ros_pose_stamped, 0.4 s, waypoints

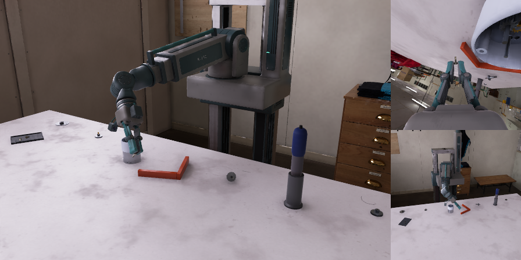R 626 20 82, 41 58 -71, -91 19 -37, 8. Base. Camera 1390 753 515, -78 -53 -34, -56 83 0
pose: {position: {x: 0.6259, y: 0.0204, z: 0.0816}, orientation: {x: -0.634, y: 0.673, z: 0.075, w: 0.374}}
gripper: {position: 0.0084}
base: {forward: 0.0000, left: 0.0000, turn_left: 0.000}

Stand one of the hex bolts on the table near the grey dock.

pose: {position: {x: 0.6101, y: 0.1983, z: 0.0776}, orientation: {x: -0.615, y: 0.630, z: 0.208, w: 0.426}}
gripper: {position: 0.0000}
base: {forward: 0.0000, left: 0.0003, turn_left: 0.000}
